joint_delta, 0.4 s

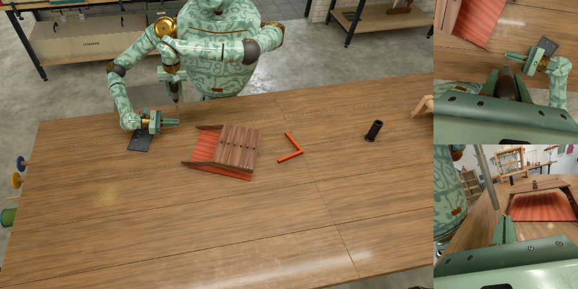R joints 45 55 -57 92 -53 80 -128, 432 -159 78, -17 98 -9, 99 17 1, 2. L joints 120 -14 -88 72 144 -113 -45, 422 -151 247, 0 -1 -100, 18 -98 1, 34. Torso joints 228. Base. Camera 1370 120 1068, -64 -6 -77, -10 99 0

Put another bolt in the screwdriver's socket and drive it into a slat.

R498496497492498503494502 L450497547500474436544466 T504 B500500500
